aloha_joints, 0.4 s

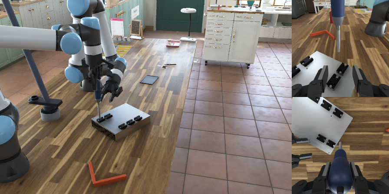R joints 33 -10 110 99 90 34, 329 -83 274, 1 -1 -100, 0 -100 1, 34. L joints 5 11 154 179 22 105, 326 37 143, 0 -93 -35, -100 0 -1, 44. Camera 802 -1122 781, -20 87 -46, 97 22 0
[0.095, 0.191, 2.686, 3.123, 0.381, 1.836, 0.52, 0.584, -0.175, 1.917, 1.735, 1.574, 0.588, 0.40]

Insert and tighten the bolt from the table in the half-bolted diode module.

[-0.113, -0.278, 2.576, 2.032, 0.416, 1.282, 0.52, 0.653, -0.137, 1.912, 1.767, 1.567, 0.656, 0.28]
